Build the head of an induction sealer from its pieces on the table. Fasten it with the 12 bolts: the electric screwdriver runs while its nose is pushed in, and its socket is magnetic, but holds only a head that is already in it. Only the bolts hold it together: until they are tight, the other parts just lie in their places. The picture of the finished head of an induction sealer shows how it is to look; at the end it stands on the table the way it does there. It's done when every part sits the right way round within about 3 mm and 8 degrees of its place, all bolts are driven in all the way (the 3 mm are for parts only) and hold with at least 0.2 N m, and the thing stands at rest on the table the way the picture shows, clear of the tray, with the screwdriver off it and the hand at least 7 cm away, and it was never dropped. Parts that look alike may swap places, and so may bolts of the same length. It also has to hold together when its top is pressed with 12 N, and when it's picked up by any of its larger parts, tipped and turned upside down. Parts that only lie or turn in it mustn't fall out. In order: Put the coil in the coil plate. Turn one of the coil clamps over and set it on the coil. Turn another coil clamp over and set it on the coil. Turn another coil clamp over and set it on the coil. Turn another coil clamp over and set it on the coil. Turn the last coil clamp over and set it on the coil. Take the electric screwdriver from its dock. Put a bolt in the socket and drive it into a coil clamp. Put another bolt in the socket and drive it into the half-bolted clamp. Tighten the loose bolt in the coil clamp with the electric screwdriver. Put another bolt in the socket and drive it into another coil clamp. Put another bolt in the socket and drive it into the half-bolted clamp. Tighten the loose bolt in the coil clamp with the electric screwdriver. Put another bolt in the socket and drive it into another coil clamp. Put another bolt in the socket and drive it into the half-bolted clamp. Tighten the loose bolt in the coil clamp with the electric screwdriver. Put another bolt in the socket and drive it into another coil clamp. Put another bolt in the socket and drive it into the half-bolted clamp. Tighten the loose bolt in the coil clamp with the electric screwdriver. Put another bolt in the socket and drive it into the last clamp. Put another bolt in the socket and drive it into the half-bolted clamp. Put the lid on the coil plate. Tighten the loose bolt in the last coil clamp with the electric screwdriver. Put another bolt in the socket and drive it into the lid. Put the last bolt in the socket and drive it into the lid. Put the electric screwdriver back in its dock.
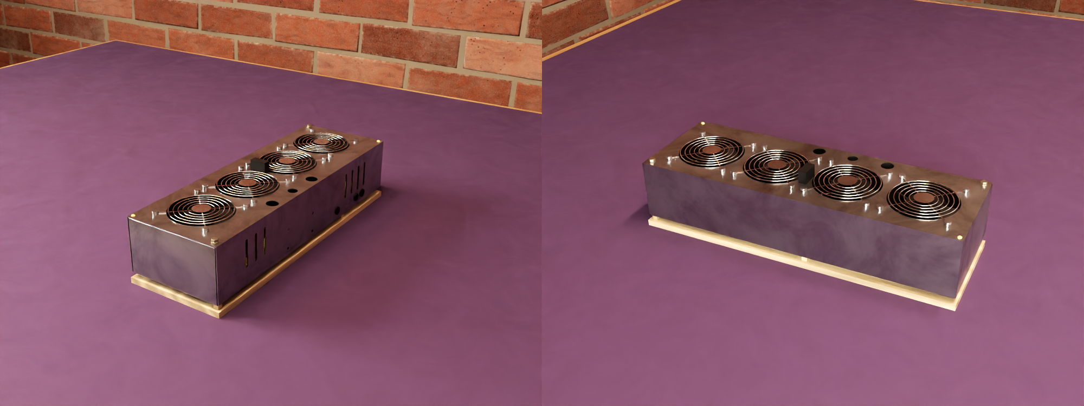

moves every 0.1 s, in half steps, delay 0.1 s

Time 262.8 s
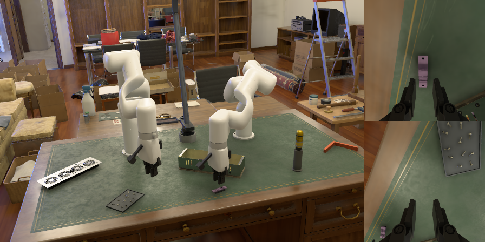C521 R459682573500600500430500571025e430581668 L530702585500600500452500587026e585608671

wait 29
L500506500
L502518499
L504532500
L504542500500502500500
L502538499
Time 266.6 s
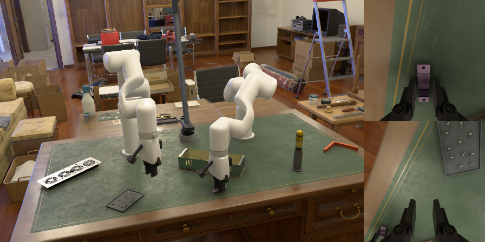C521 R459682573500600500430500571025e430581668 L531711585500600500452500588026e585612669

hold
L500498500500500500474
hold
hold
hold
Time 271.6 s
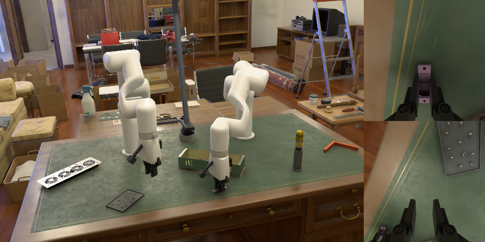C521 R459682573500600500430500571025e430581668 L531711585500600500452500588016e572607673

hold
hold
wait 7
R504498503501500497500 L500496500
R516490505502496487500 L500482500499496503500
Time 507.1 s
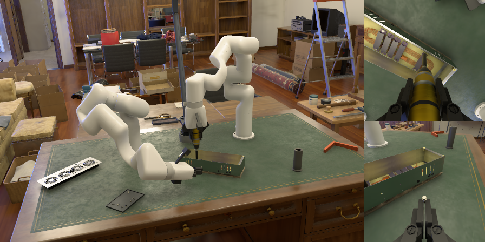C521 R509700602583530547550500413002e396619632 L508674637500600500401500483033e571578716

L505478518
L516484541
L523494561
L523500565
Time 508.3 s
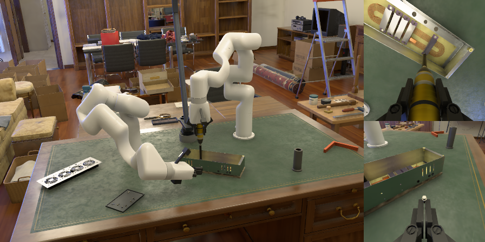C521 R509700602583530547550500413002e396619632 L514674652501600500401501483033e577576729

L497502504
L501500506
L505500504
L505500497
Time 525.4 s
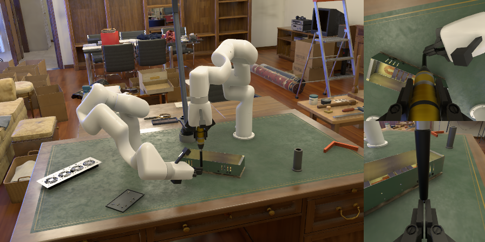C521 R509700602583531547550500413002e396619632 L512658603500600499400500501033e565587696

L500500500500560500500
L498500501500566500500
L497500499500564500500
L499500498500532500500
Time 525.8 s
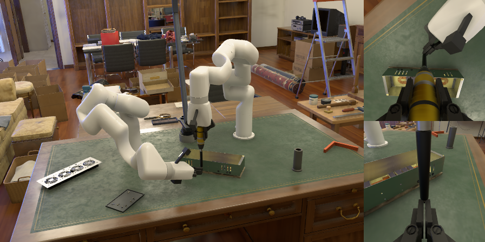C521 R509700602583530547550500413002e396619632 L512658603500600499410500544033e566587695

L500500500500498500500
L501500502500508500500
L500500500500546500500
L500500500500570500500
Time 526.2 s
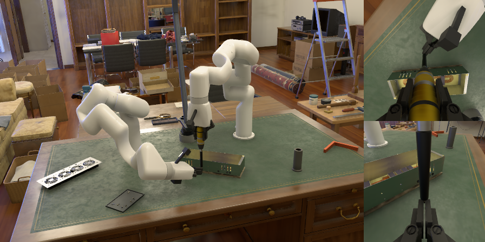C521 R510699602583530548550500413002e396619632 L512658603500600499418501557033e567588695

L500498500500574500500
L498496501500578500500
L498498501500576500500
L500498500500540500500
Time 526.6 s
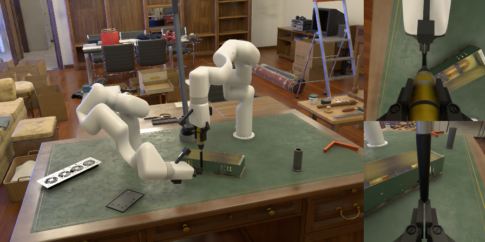C521 R509699602583530547550500413002e396619632 L512658603500600499459501591033e568588694

L500500500501498502500
L500498500500486500500
L497496499500494500500
hold
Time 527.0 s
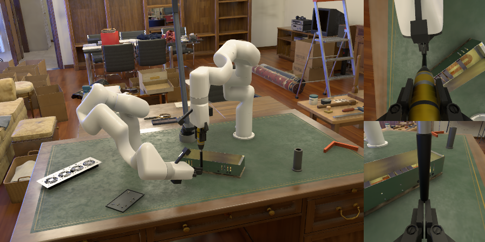C521 R509699602583530548550500413002e396619632 L512658603500600500458500591033e568588694

hold
hold
L500496500
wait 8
L500498500
hold
hold
R500502500500500500514 L500498500
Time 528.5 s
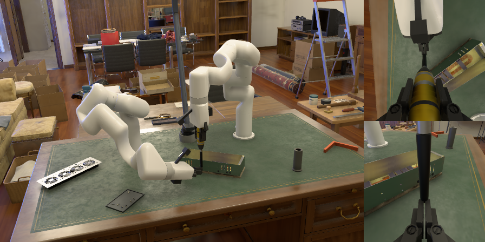C521 R509699602583530548550500413002e396619632 L512658603500600500458500591032e568588694

R500502500500500500510
hold
hold
L500500500
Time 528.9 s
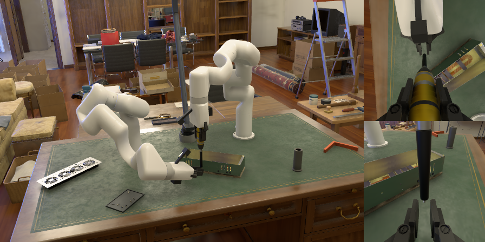C521 R509700602583530548550500413016e396619632 L512658603500600499458500591032e568588694

hold
hold
hold
hold
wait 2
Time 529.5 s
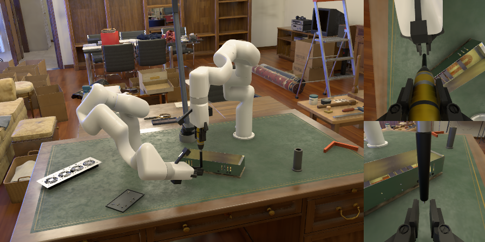C521 R509700602583530548550500413016e396619632 L512658603500600500458500591032e568588694

hold
hold
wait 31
R490500494 L500490500
R476504486 L500478500
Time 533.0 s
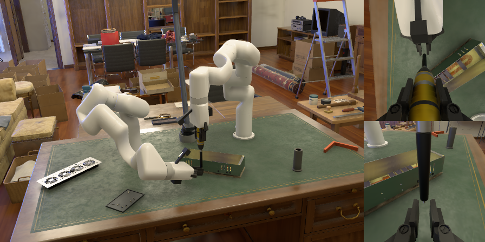C521 R509700602583530548550500413016e396619632 L512658603500600500458500591032e568588694

R461506476 L507474508
R457504473500500500493 L515482523
R462498478503502505500 L533492543
R471496484509504511500 L546496561
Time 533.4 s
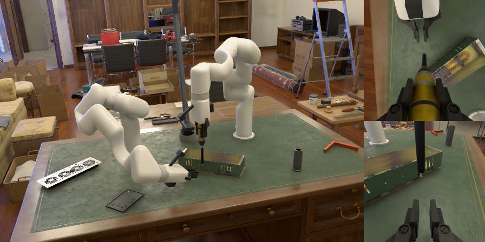C521 R501700597583531547549501413016e393619633 L515655608500600500458500591032e570584699

R467496486518510524500 L558494575
R453502483530516541500 L561498583
R439502477539526554500 L563502584
R435502475545532560500 L566508585
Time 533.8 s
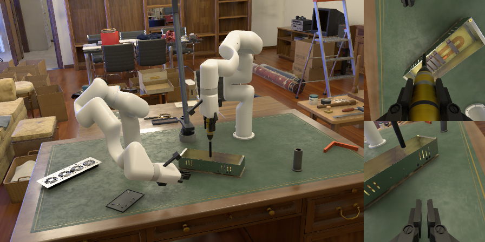C521 R492700593579543545535529411008e397610637 L527655624500600499459501591032e576577718

R427504472545540564500 L562520582
R428502474543542563500 L553536574
R426498475540546563500 L544548558
R424498474539550561500 L529552534
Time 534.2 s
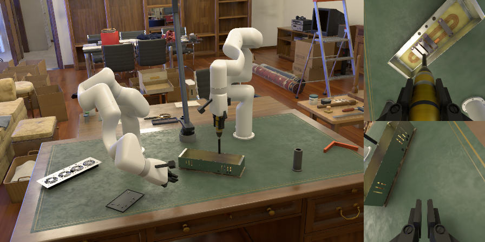C521 R477700587567563539488561422008e404598644 L538661639500600499458501591032e579575735

R424500474535554558500 L513546515
R422502471532558558500 L506536506
R419502470530562557500 L501516502
R421504473528564553500 L500506500
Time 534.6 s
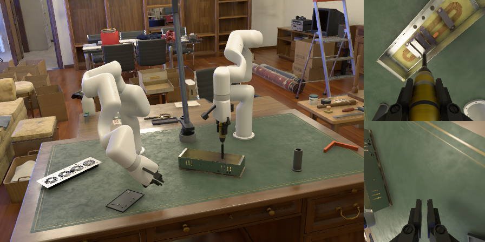C521 R461701582553579531436561453008e410592649 L540669641500600500458500591032e579575735

R423502472523566553500
R423504472521570553500
R426502471516570548500
R425500469510574547500
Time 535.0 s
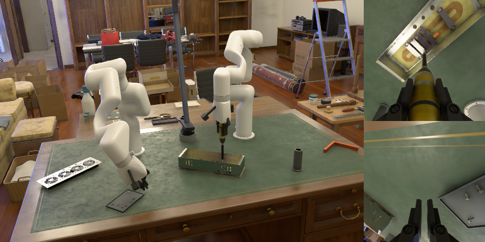C521 R445701576535591522407536501008e415589652 L540669641500600500458500591032e579575735

R426502471507574544500
R427500472504574544500
R432504477501570538500
R443502477497560531500
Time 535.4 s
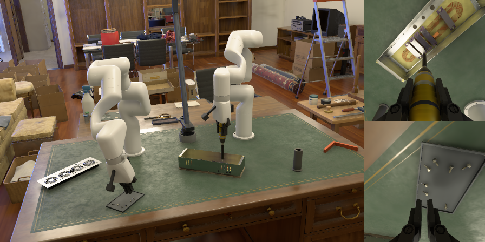C521 R431701570516598512414508550008e419587654 L540669641500600500458500591032e579575735

R458508482497544523500
R473518492498526513500
R489518497498512505500
hold
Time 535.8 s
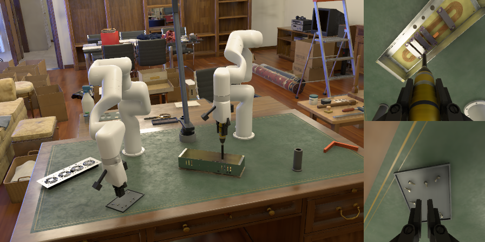C521 R424704568508599508427501568008e420588654 L540669641500600500458500591032e579575735

hold
hold
hold
hold
hold
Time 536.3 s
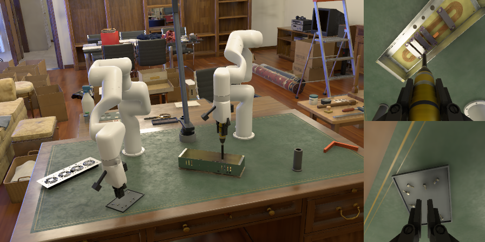C521 R424704567508599507427501568008e420588654 L540669641500600500458500591032e579575735

hold
hold
hold
hold
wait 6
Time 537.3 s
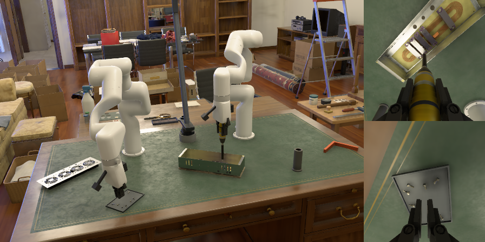C521 R424704567508599507427501568008e420588654 L540669641500600500458500591032e579575735

hold
hold
hold
hold
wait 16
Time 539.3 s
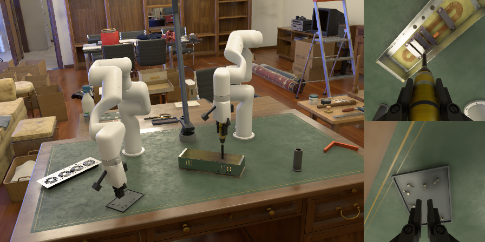C521 R424704567508599507427501568008e420588654 L540669641500600500458500591032e579575735

hold
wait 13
R498510501501496502500 L499502503
R499522503501490502500 L499506503
R500532504500488500500 L499512503
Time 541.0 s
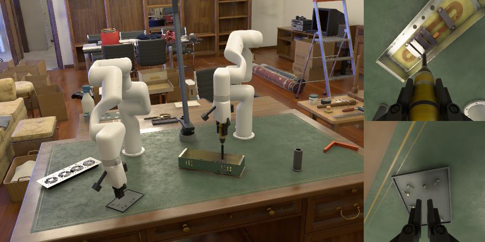C521 R424706568507599508425500566008e420588653 L540670641500600499458500591032e579575735

R500534504500488500500 L499512503
R499530503500492500500 L499512503
R499520503 L498508501
R500510500
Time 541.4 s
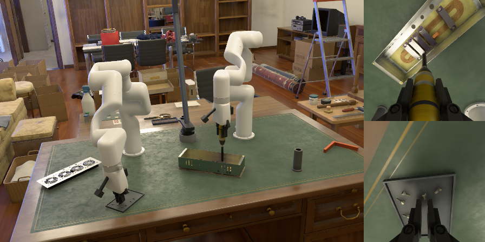C521 R424711568507599509421500561008e420590650 L540672642500600499458500591032e579575735

R497506499
R500506500 L502498499
R500504500
R502504499
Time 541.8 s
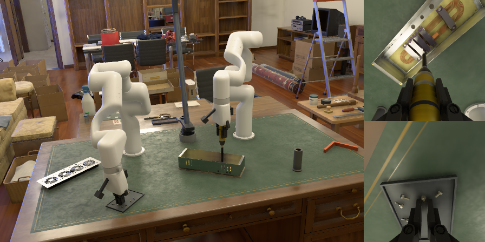C521 R424712568507599508421500561008e419591650 L540673642500600499458500591032e579575735

L498498501
R502506499
L498500501
L500502500
L500504500
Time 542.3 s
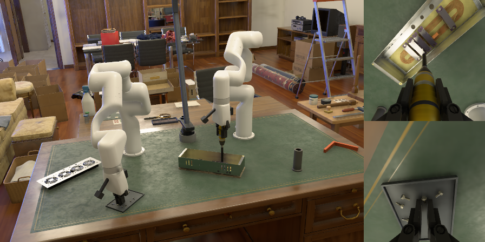C521 R424712568506599508421500561008e420591649 L540673642500600499458500591032e579575735

L500504500
L502504499
hold
L499502498
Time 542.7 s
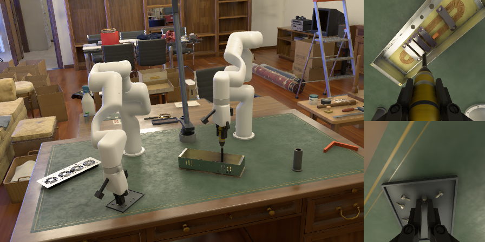C521 R424712568506599508421500561008e420591649 L540674642500600499458500591032e579575734

hold
L497500502
L499500503
L503500501
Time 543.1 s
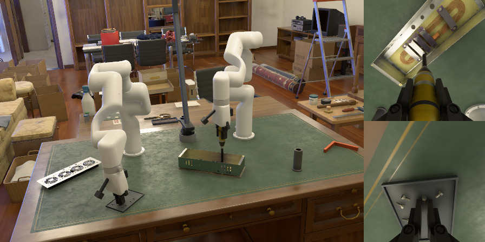C521 R424712568506599508421500561008e420591649 L540674642500600499458501591032e579575734

hold
L501500497
L497500499
L497500502
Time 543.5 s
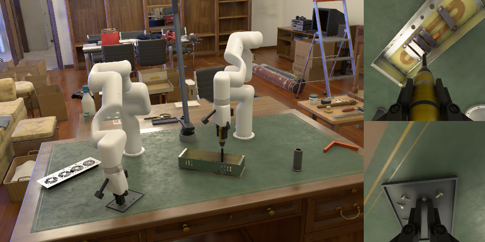C521 R424712568506599508421500561008e420591649 L540674642500600500458500591032e579575734

L500500504
L502498503
hold
L500500500
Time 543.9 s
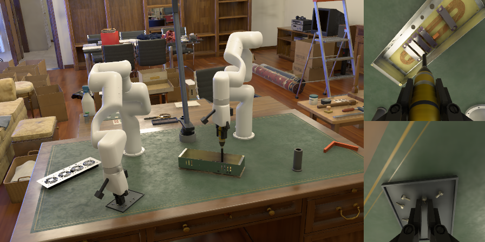C521 R424712568506599508421500561008e420591649 L540674642500600499458501591032e579575735

hold
hold
hold
hold
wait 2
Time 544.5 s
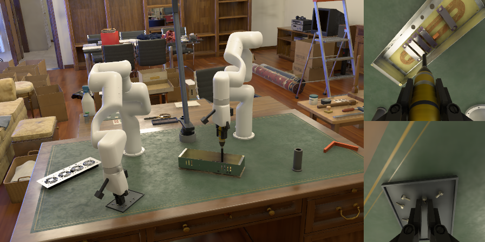C521 R424712568506599508421500561008e420591649 L540674642500600499458501591032e579575734

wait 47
R501506502500498500495 L500502500
L500504500
L501508502
L501512502
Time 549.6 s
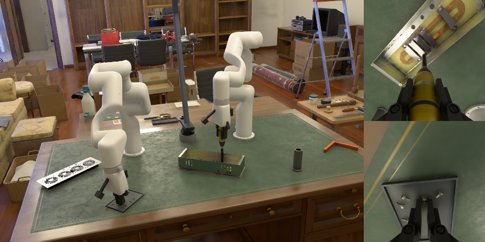C521 R424712568506600508421500561004e420591649 L540674642500600499458501591032e579575734

L502512503
L502512503
hold
hold
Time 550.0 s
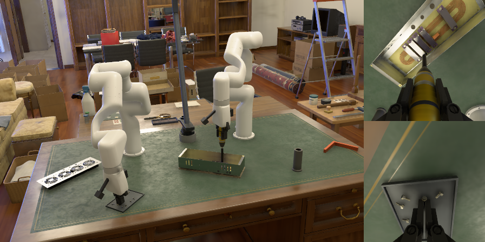C521 R424712568506600508420500561002e420591649 L540675642500600499458501591032e579575734

L501510502
L501512502
hold
hold
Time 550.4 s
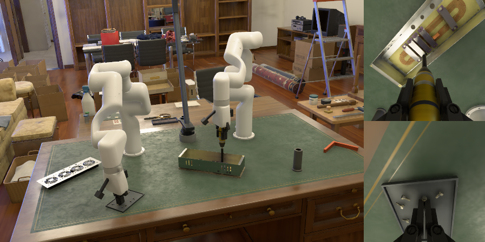C521 R424712568506600508420500561002e420591649 L540675642500600499458501591032e579575734

hold
hold
L501508502
L501504502
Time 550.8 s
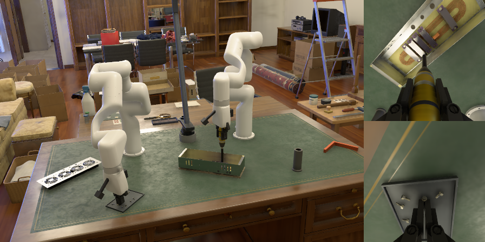C521 R424712568506600508421500561002e420591649 L540675642500600499458501591032e579575734

L501502502
L501500502
L501500502
hold
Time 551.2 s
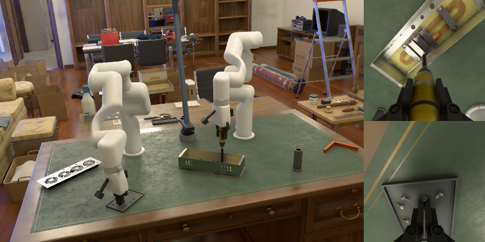C521 R424712568506600508421500561002e420591649 L540674642500600499458501591032e579575734

hold
hold
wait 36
R501504502
R504490503501498497500 L499498498502496499500
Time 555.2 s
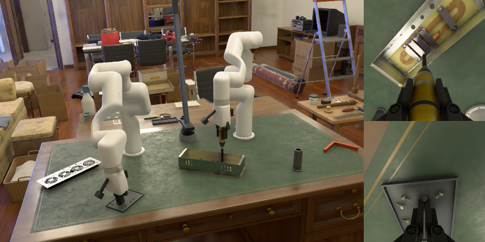C521 R424712568506600508420500561002e420591649 L540674642500600499458501591032e579575734

R507474505501494497500 L498496497502490499500
R525454509502476487500 L498492497
R551446517503454477500 L498490497500496500500
R569458525504436466500
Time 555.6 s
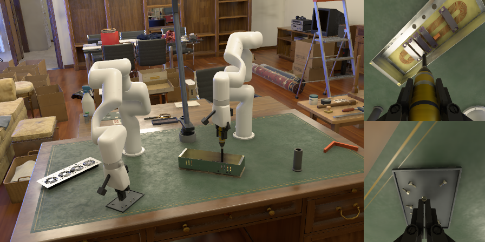C521 R429705570513599511412506547002e419588653 L540674642500600500454500589032e579575734

R583472529500426459500
R582490532498422455500e475506493 L499496498
R585496533494422453500
R587498532489424449500
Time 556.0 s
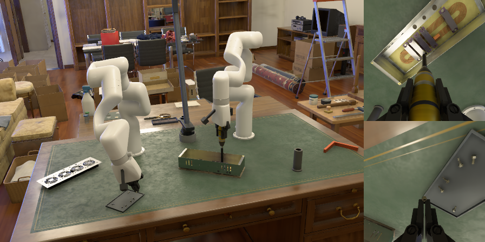C521 R446701576532592521406534496002e415588653 L540673641500600500454500589032e579575734

R586496530486428446500
R587498529480430445500
R586500530478434444500
R585500533474436441500
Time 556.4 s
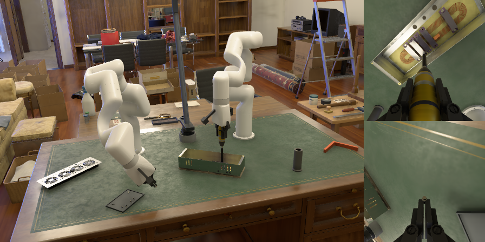C521 R463701583552580531439560449002e411592649 L539673641500600500454500589032e579575734

R583500534471440441500
R586500534466444439500
R588500533464446436500
R586498530461452435500e454554464
